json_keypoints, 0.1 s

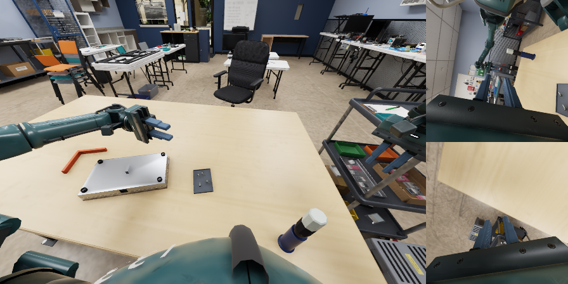R 440 -388 224, 0 0 -100, 76 65 0, 26. L 416 206 270, -26 -97 1, 0 -1 -100, 28. Base. Head 10 41. Camera 112 15 521, 74 13 -66, 17 -98 0
{"right": {"points": [440.5, -388.2, 343.5, 423.0, -402.7, 223.5, 457.9, -373.1, 223.5]}, "left": {"points": [447.2, 322.0, 269.6, 416.1, 206.0, 246.6, 416.2, 206.3, 294.3]}, "base": [0.0, 0.0, 0.000], "head": [0.174, 0.715]}

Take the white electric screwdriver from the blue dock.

{"right": {"points": [440.9, -388.2, 343.2, 423.2, -402.9, 223.3, 458.2, -373.4, 223.2]}, "left": {"points": [447.5, 321.7, 269.8, 416.1, 205.7, 246.6, 416.2, 206.0, 294.4]}, "head": [0.171, 0.715]}
